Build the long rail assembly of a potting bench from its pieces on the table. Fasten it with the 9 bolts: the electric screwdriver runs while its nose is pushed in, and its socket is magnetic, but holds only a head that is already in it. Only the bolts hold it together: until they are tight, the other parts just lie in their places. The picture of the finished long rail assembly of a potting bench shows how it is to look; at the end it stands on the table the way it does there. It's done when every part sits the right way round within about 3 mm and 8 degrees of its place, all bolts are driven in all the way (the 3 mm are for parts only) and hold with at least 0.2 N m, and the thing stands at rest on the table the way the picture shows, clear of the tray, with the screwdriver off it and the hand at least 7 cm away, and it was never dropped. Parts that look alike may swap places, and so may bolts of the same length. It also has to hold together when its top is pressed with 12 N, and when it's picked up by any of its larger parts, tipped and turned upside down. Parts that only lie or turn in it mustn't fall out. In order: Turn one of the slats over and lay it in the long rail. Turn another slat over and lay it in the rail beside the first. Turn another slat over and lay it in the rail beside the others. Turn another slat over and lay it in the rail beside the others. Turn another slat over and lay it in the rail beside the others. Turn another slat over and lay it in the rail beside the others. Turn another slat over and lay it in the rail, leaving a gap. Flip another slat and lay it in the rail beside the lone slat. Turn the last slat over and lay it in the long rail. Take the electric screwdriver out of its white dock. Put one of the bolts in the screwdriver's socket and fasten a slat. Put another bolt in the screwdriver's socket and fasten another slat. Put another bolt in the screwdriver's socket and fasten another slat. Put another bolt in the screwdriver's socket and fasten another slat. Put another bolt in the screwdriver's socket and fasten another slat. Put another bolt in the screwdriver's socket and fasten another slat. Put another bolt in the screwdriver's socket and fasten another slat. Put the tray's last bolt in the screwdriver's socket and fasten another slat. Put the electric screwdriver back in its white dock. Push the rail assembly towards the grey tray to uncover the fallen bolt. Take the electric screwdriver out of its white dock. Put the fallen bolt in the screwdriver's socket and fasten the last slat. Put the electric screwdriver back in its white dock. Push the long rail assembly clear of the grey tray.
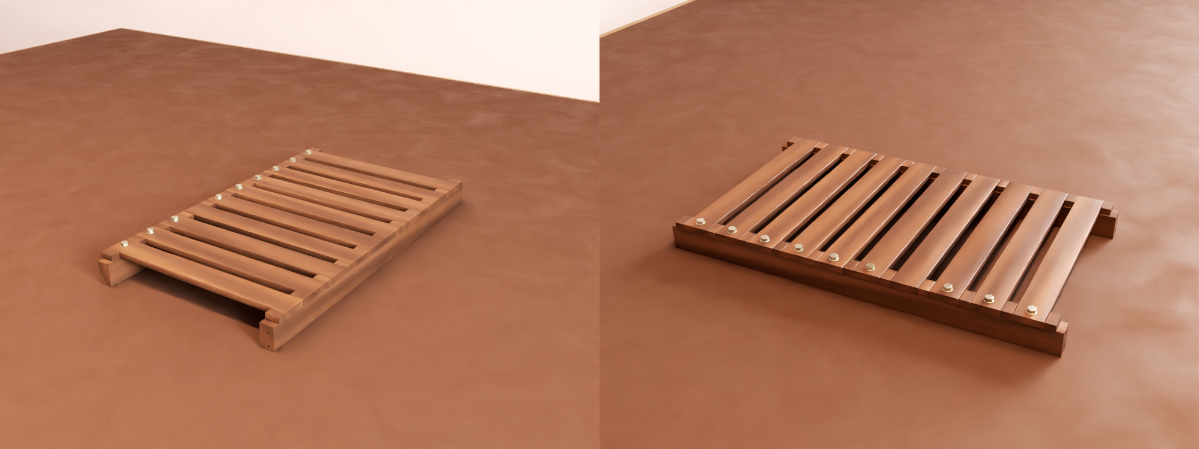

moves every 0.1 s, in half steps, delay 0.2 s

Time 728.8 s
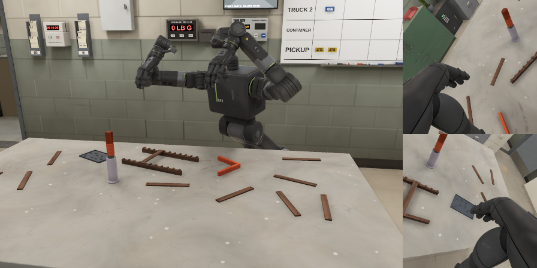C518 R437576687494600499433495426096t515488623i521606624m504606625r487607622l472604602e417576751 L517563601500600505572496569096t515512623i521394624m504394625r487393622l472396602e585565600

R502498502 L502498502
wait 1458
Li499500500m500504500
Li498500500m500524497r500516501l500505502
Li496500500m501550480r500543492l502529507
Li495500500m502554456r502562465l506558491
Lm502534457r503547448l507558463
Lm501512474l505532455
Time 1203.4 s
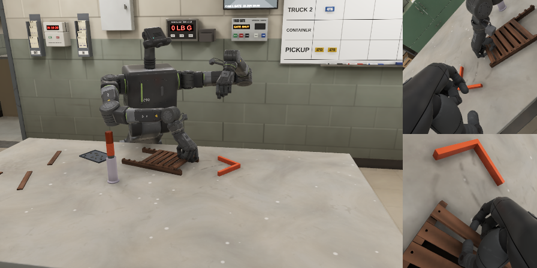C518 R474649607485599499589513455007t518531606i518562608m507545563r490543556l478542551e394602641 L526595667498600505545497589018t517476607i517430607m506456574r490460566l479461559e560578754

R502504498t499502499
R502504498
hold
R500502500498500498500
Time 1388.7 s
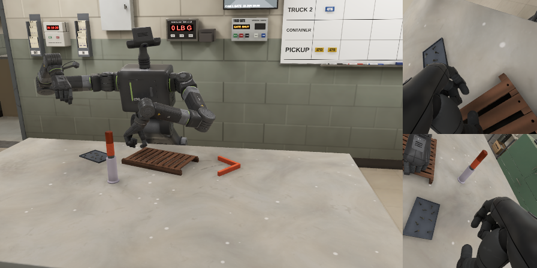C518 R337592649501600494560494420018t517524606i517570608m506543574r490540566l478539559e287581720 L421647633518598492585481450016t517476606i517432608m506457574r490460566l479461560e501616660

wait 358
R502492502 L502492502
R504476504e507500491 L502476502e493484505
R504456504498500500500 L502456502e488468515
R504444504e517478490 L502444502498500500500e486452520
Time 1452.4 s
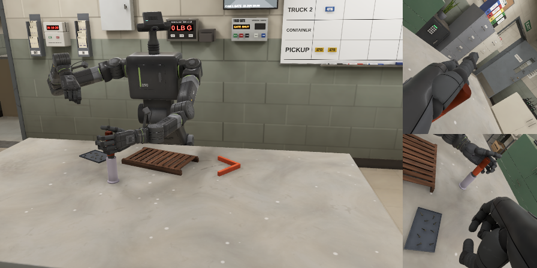C518 R347591648501600493558494419004t517533606i518561608m506543574r490540566l479539560e304582721 L395610575402496520520507598000t565405580i523420605m505416611r487422606l468431591e476607664

hold
Li499511494m500511494r500511494l501509495
Li499513493m500514492r500514492l501511493
Li499512492m500514492r500513492l500499500
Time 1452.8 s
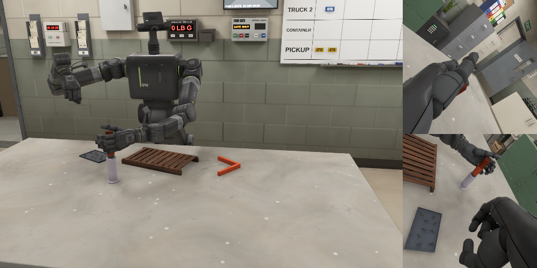C518 R347591648501600493558494419004t517533606i518561608m506543574r490540566l479539560e304582721 L394610578402496520520507598000t565405580i523420605m505416611r487422606l468431591e477610665

Li500510491m500512490r501511491
Li500509491m500510490r501509490
Li500508490m500509489r500508489
L502496502i500507490m500507489r500506489
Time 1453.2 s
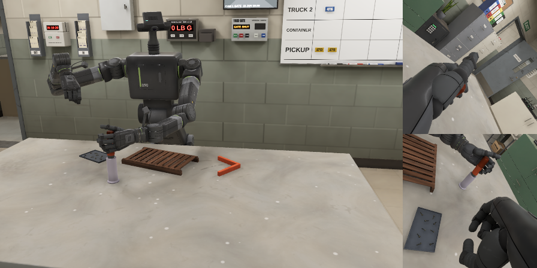C518 R347591648501600493558494419004t517533606i518561608m506543574r490540566l479539560e304582721 L394610578402496520520507598000t565405580i522437593m505435598r488440594l469433590e477610665

Li500506490m500507489r500500501
Li500499502m500507488
L504498498i500499502m500506490r500499501l500502499
L502498496i500500499m500500499r500501499l500504497
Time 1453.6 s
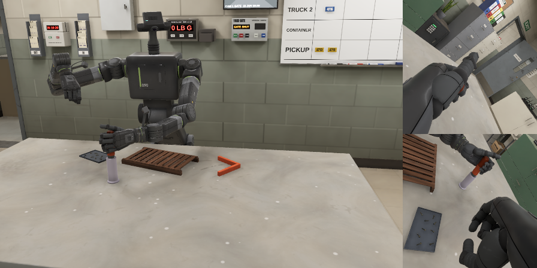C518 R347591648501600493558494419004t517533606i518561608m506543574r490540566l479539560e304582721 L393610578402496521520507598000t565405580i522444583m505444586r488446585l469432590e477610665

L498498496i500501498m500501499r500501498l500505497
L496498496i500501498m500501498r500502498l501504497
L495498495i500502497m500501497r500502497l501504498
L494498497m500501497r500502497l501504497
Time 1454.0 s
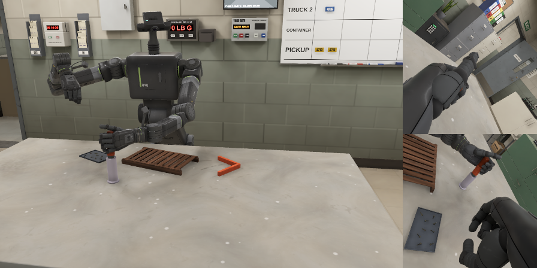C518 R348591648501600493558494419004t517533606i518561608m506543574r490540566l479539560e304582721 L393610577402496520520507598000t565405580i522444583m505448582r488445587l469436588e476608665

Li500502497m500501497r500502497l500504497
Li500502497m500501496r500502497
Lm500501496
Li500501497r500501497l500501499
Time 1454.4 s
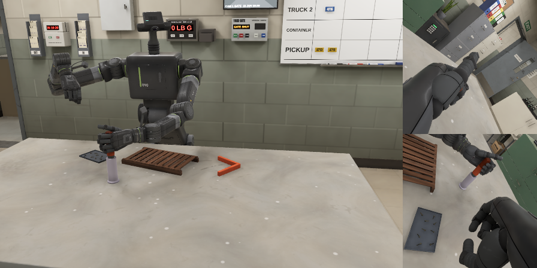C518 R347591648501600493558494419004t517533606i518561608m506543574r490540566l479539560e304582721 L392610576402496520520507598000t566405580i522446581m505449581r488447583l470441584e474607664

Li500501497m500501496r500501497
Ll501501499
Li500501497m500501496r500501497
Li500501497r500501497l500501499
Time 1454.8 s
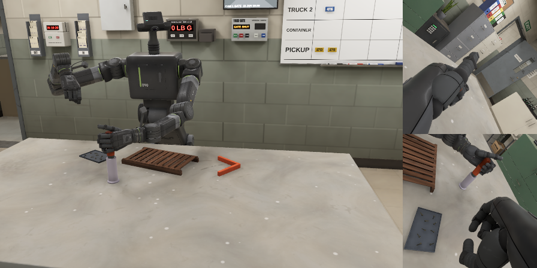C518 R347591648501600493558494419004t517533606i518561608m506543574r490540566l479539560e304582721 L392610576402496520520507598000t566405580i522447580m505451579r488449581l469442583e474607664

Lm500501496
Li500501497r500501497l500501499
Lm500501496r500501497
Li500501497l500501499
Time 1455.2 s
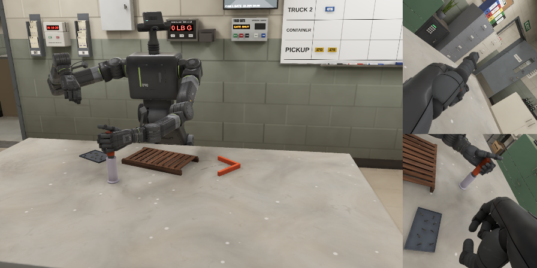C518 R347591648501600493558494419004t517533606i518561608m506543574r490540566l479539560e304582721 L391610576402496520520507598000t566405580i522447580m505452578r488450580l470443582e474607664

Lm500501496r500501497
Li500501497l500501499
Lr500501497
Li500501497m500501496r500501497
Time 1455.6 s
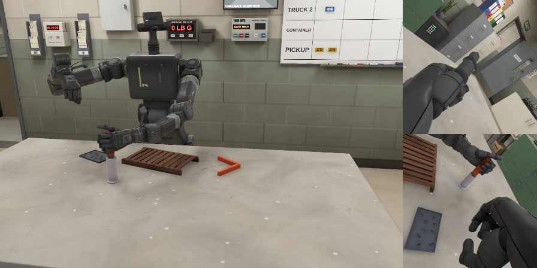C518 R347591648501600493558494419004t517533606i518561608m506543574r490540566l479539560e304582721 L391610576402496520520507598000t566405580i522448579m505452578r488451579l470443581e474607664

Ll500501499
L504498500502500500500i500501497r500501497
hold
Li500501497m500501496r500501497
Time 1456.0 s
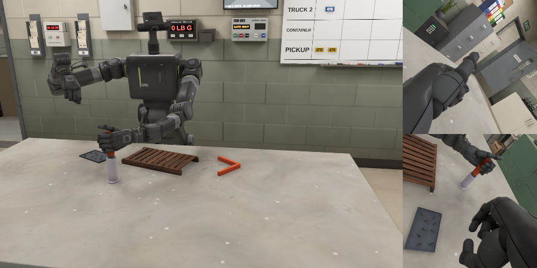C518 R347591648501600493558494419004t517533606i518561608m506543574r490540566l479539560e304582721 L391610576402496520520507598000t566405580i522448579m505453577r488451579l470444581e474607664

Ll500501499
Lr500501497
Li500501497
Lr500501497
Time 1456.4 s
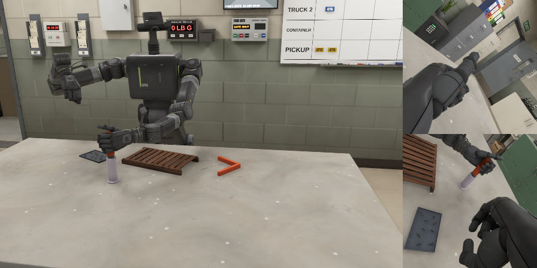C518 R347591648501600493558494419004t517533606i518561608m506543574r490540566l479539560e304582721 L391610576402495521520507598000t566405580i522449579m505453577r488452578l470444581e474606664

hold
Lr500501497
hold
hold
Lr500501497
hold
hold
Lm500501496
hold
Lr500501497
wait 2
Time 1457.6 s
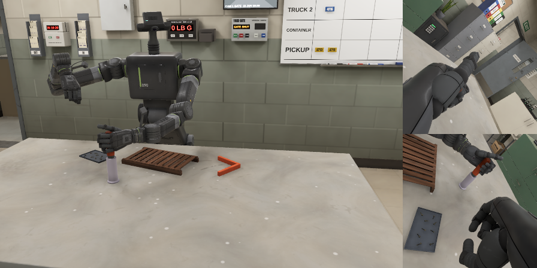C518 R347591648501600493558494419004t517533606i518561608m506543574r490540566l479539560e304582721 L391609576402495521520507598000t566405580i522449579m505454577r488453578l470445581e474606664

hold
hold
hold
hold
hold
hold
hold
hold
Li500501497
hold
hold
Lr500501497
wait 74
R504498500 L504496502
R508506499 L504482502
R514516498 L504464502i500501496m500501496r500501497
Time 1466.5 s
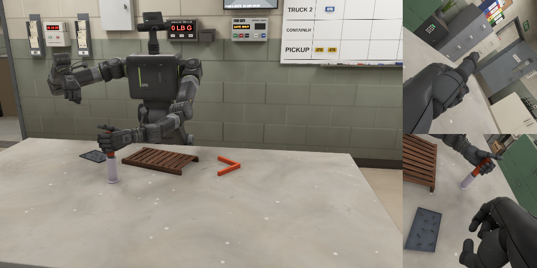C518 R347591648501600493558494419004t517533606i518561608m506543574r490540566l479539560e304582721 L391609576402495521520507598000t566405580i522450579m505454577r488454577l470445580e474606664

R523530495498498500500 L504436502l501501499
R529540491498496500500 L504416502r500501497
R536550488t500502499i500497499m500500499r500500499l500500499 L502400502i500501496m500500496l500501499
R538554484498496498500t501504498i501495498m500500497r500500497l500500497 L500396502r500501497l500501499
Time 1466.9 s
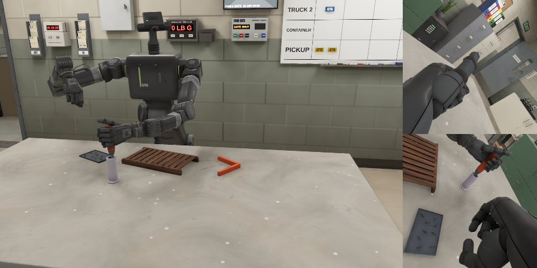C518 R351596646501600493559493420004t517533606i518561608m506543574r490540566l479539560e304583721 L392601576402495521520506598000t566406580i522450578m505455576r488455576l470445580e476607663

R540556485498496498500t501507497i501493497l501500497 L502394502
R540556485498496500500t500499501i500502501m500501501r500500501l500500501 L504404504m500500496r500501497l500501499e521458476
R542558485498496500500m500500502l500500502 L504434504504502502500i500501496
R540558485498496500500i499504502 L504466504511504505500m500500496r500501497l500501499
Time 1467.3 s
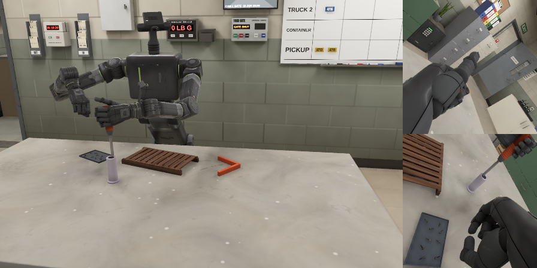C518 R358608643502600492561492421000t518538604i519556606m506543572r490540564l479539557e307589719 L391581576402495521520506598000t567406580i522451578m505455576r488456576l470446579e480601659

R540560485498496498500m500500501l500500501 L499478508519506512500
R538560484 L499472510524508517500m500500496r500501497l500501499
R538558486498496500500 L497470512528510519500
R538556484498496500500 L496468514528510519500m500500496r500501497l500501499
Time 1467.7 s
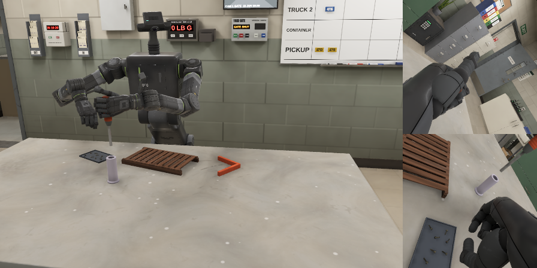C518 R366621639504600492563491423003t518534606i518560608m506543574r490540566l479539559e311596716 L391573578404487523523498597000t567406580i522452577m505456575r488457575l470447578e482597657

R540556485498496500500 L496468516528510519500
R540556485498496498500 L496468516528508519500m500500496r500501497
R538552486 L496470516528508519500i500501496r500500496l500501499
R532546486498498500500 L496470516528510517500m500500495
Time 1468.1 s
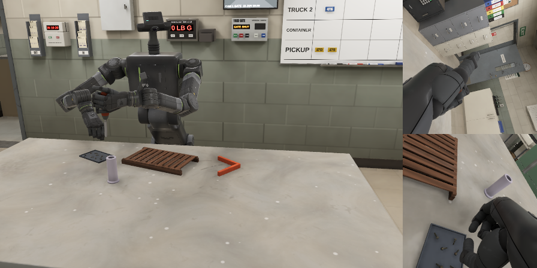C518 R374634635504600491566491425003t518534606i518560608m506543574r490540566l479539560e317603713 L390565581409468525532482593000t567406580i522452577m505457575r488457574l470447578e480596657

R523536491498498500500 L499474512522508515500r500500496
R517522494 L501480508515504510500l501501499
R510510499 L501490506507502505500m500500495r500500497
hold
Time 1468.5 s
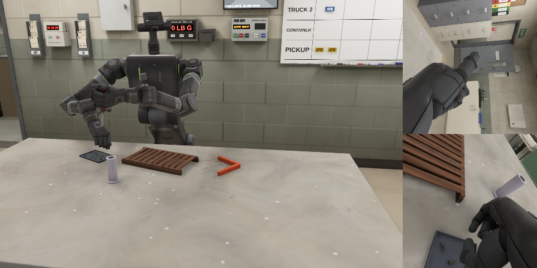C518 R380643632505599491567489426003t518534606i518560608m506543574r490540566l479539560e322608711 L389559583415453522540470587000t567406580i522453577m505457574r488458573l470448578e479597657

Lr500500497l500501499
hold
Li500500496
Lr500500497l500501499
hold
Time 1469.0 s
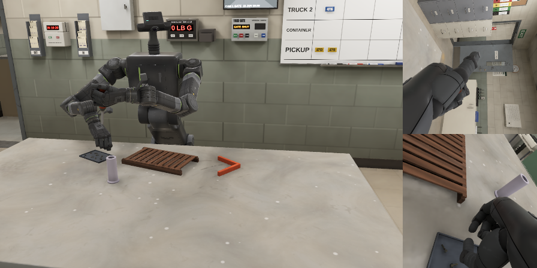C518 R380644632505599490567489426003t518534606i518560608m506543574r490540566l479539560e323609711 L389558584416451522541469586000t567406580i522453577m505458573r488458573l471449577e479597658

B499496504
B497488511
B494478520
Li501500496l500501499 B492469529
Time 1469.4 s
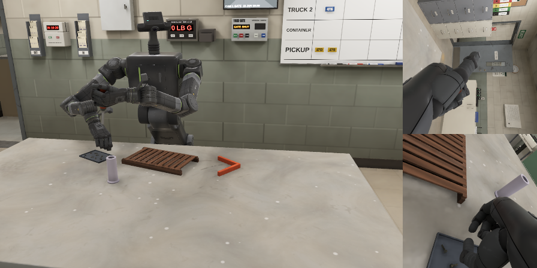C518 R381644632505599490567489427003t518534606i518560608m506543574r490540566l479539560e322609711 L390558584415451521540469586000t567406580i522453577m505458573r488459573l471449577e479597658

B490460537
Lr500500497 B488452544
B487446549
B487441554
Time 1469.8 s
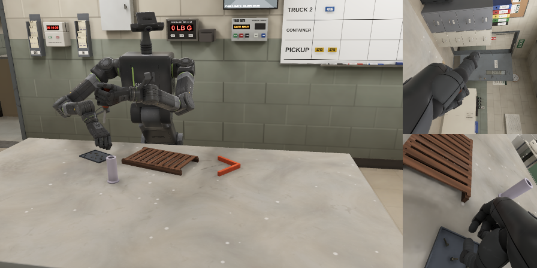C518 R378644633506599491574489434003t518534606i518560608m506543574r490540566l479539560e314609707 L392558586414451513532469590000t567406580i522453576m505458573r488459573l471450577e474597667

R500498500 Lr500500496 B486437558
B485436559
B485435560
Li500500496l500501499 B486437559
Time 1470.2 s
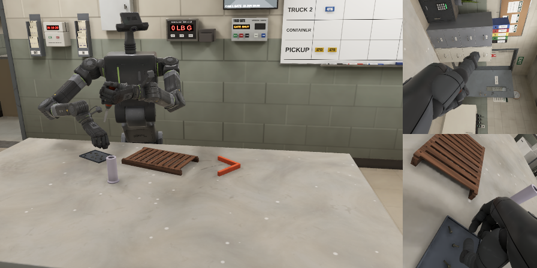C518 R373644635508599492584489446003t518534606i518560608m506543574r490540566l479539560e299609697 L394558591413451499517469594000t567406580i522453576m505458573r488459572l471450577e463597683

Lr500500496 B487440555
B488446549
Lm500500495 B488451545
Lr500500496l501501499 B490459538
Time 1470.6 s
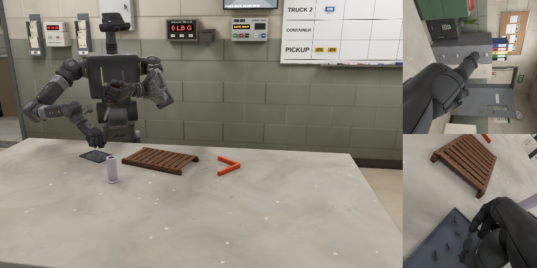C518 R367644636509599493592489461003t518534606i518560608m506543574r490540566l479539560e284609684 L395558596414451484500469595000t567406580i522454576m505458573r488460572l470451576e448597699

Li500500496 B492469529
B494478521
Li500500496m501499495r500500496l500501499 B497488512
hold
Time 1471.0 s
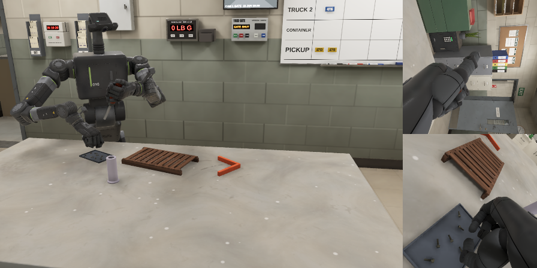C518 R364644636510599494595489471003t518534606i518560608m506543574r490540566l479539560e275609674 L396558599416452475490469594000t567406580i522454576m505459572r488461571l471451576e437597708

hold
Ll500501499
Lm500499495
hold
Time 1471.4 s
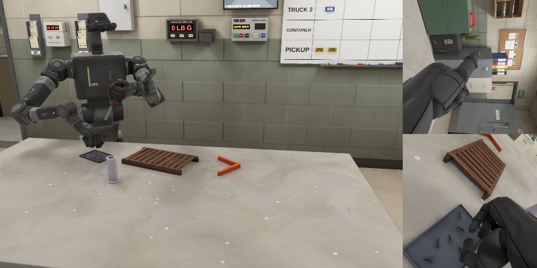C518 R365644636509599495596489473003t518534606i518560608m506543574r490540566l479539560e274609672 L398558599417451474489469594000t567406580i522454576m505460572r488461571l471452576e435597710

Ll500501499
Li500500496r500500496
hold
hold
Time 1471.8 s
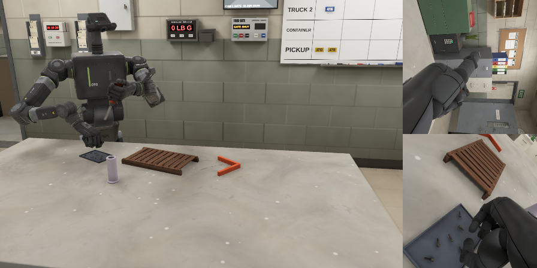C518 R364644636510599495596489473003t518534606i518560608m506543574r490540566l479539560e274609672 L397558599416451474489469594000t567406580i522454576m505460572r488461571l471452576e435597709

Lm500499495l500501499
Li501500495
hold
hold
Lm500499495l500501498
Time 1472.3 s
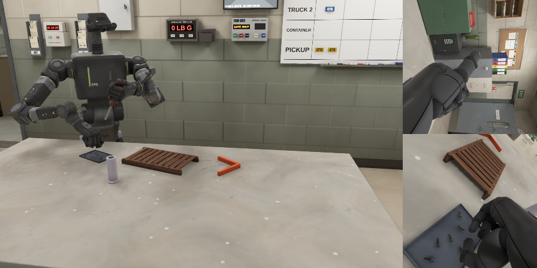C518 R364644636510599495596489473003t518534606i518560608m506543574r490540566l479539560e274609672 L397558599417451474489469594000t567406580i522455576m505460572r488461570l471453575e435597709

hold
hold
Lr500500496
hold
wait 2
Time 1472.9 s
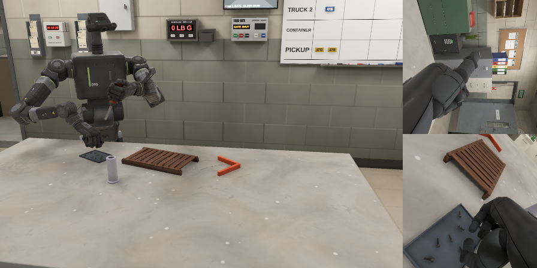C518 R364644636510599495596489473003t518534606i518560608m506543574r490540566l479539560e274609672 L397558599417451474489469594000t567406580i522455575m505460571r488462570l471453575e435597710

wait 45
R506502501
R514512498
R527524495500498500500
R537536490498496500500
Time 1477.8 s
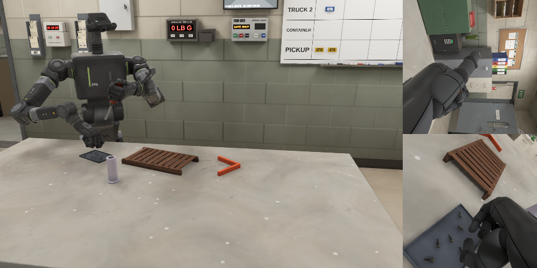C518 R365645635510599495596489473003t518534606i518560608m506543574r490540566l479539560e274609672 L397558599417451474489469594000t567406580i522455575m505460571r488462570l471453575e435597709

R531538490
R517534496
R506522501
hold
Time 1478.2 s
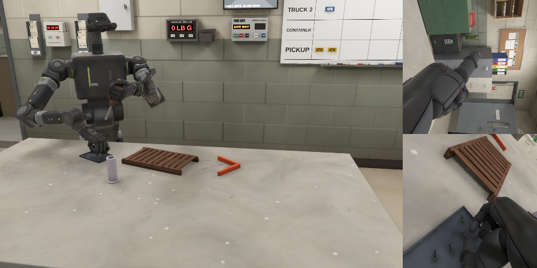C518 R371652633510599494596489474003t518534606i518560608m506543574r490540566l479539560e281612672 L397558599417451474489469594000t567406580i522455575m505460571r488462570l471453575e435597709

hold
hold
R500498502
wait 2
R500498502
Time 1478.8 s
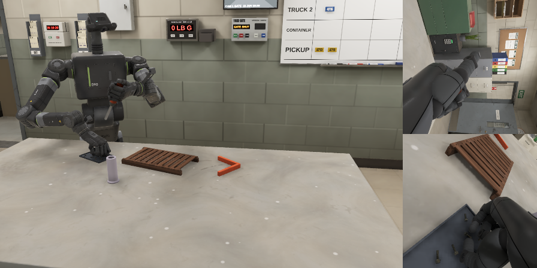C518 R372655633510599494596489474003t518534606i518560608m506543574r490540566l479539560e282613672 L397558599417451474489469594000t567406580i522455575m505460571r488462570l471453575e435597710

R500500502
R500502502
hold
R500500502t500501500i500499500
R500500502t500505500i501495500
hold
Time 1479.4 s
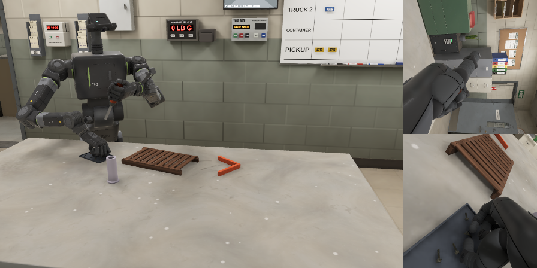C518 R371655633510599494596489474003t518534606i518560608m506543574r490540566l479539560e282613673 L397558599417451474489469594000t567406580i522455575m505460571r488462570l471453575e435597710

Ri501495500
Ri500495500
hold
R502500502t500502500i500497500
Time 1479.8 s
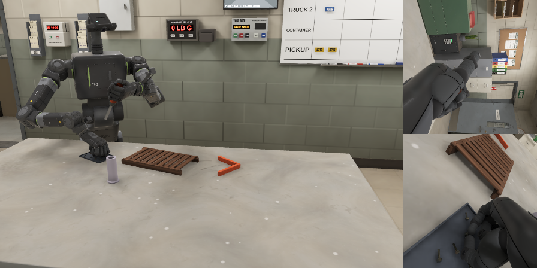C518 R371655633510599494596489474000t518539606i519555608m506543574r490540566l479539560e282613673 L397558599417451474489469594000t567406580i522455575m505460571r488462570l471453575e435597710

Rt500500499i500499499
Rt501502498i501497498m500500498r500500498l500500499
Rt501504497i501496497m500500497r500500497l501500497
R500500504i501496498m500500497
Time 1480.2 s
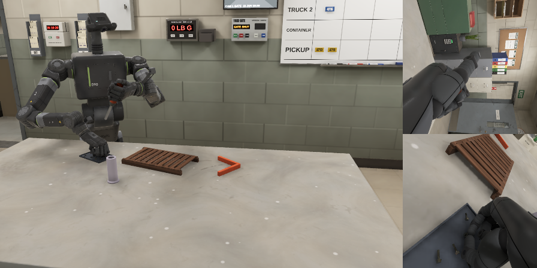C518 R372655633510599494596489474000t518539606i519552608m507543574r490540566l479539560e282613673 L397558599417451474489469594000t567406580i522455575m505460571r488462570l471453575e435597709

Rm500500497r500500497l501501497
Rt500502500i500497499m500500497r500500497l500500497
Rm500500497
Rm500500497r500501497l500500498
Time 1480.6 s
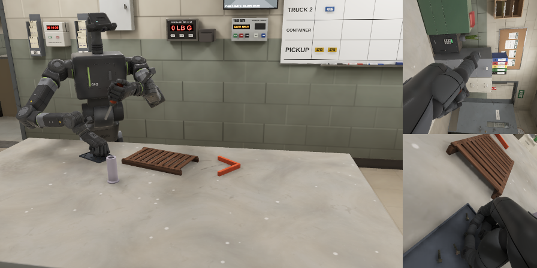C518 R372656633510599494596489474000t518539605i520552607m507544570r490540562l479540556e282613673 L397558599417451474489469594000t567406580i522455575m505460571r488462570l471453575e435597709

Rt500503499m500500497
Rl500501499
Rm500501499r500501499l500501499
hold
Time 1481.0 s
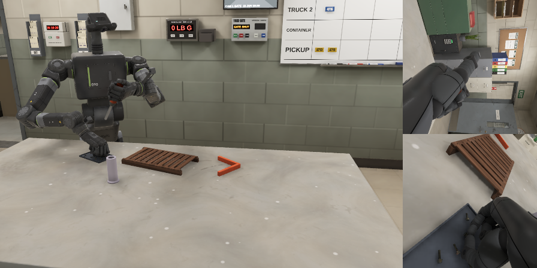C518 R372656633510599494596489474000t518539606i519552608m507544566r490541559l479540554e282613673 L397558599417451474489469594000t567406580i522455575m505460571r488462570l471453575e435597709

hold
Re512522516
hold
hold
hold
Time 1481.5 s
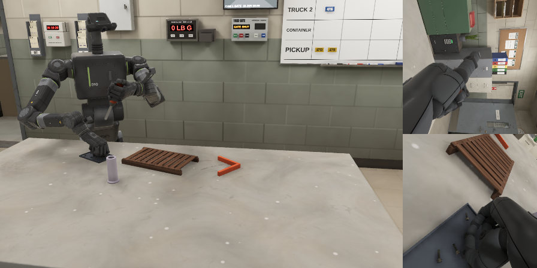C518 R372656633510599494596489474000t518539605i519552608m507545566r490542558l479541553e282615674 L397558599417451474489469594000t567406580i522455575m505460571r488462570l471453575e435597709

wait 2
R500498502
R500496502
R500492502i501497498
R500486502i501496498
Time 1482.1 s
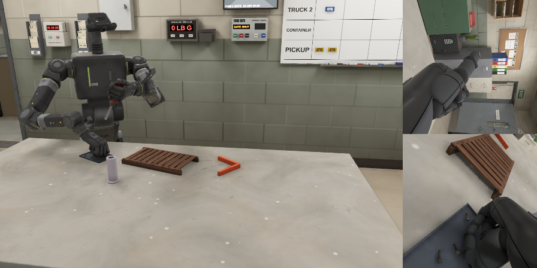C518 R372655633510599494596489474000t518539606i519552608m507545566r490542558l479541553e283616675 L397558599417451474489469594000t567406580i522455575m505460571r488462570l471453575e435597709

R500480502
R500480500504502496500t501503499m500500499
R502482498511506495500t501504498i501495497m500500498r499501499l500501499
R503484494519512492500r499501498
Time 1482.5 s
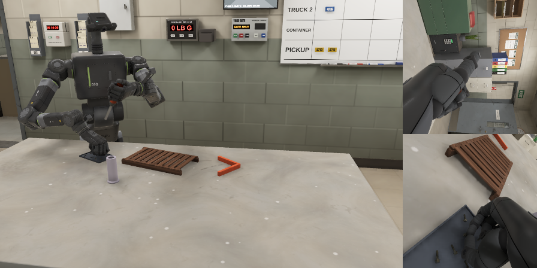C518 R371653633510599494596489474000t518539606i520551608m507545566r490542558l479541553e283615674 L397558599417451474489469594000t567406580i522455575m505460571r488462570l471453575e435597710

R503482492524518487500m500500498l500501499
R503482492528520485500l500500499
R503482492530520485500r500501499
R503480492530520485500
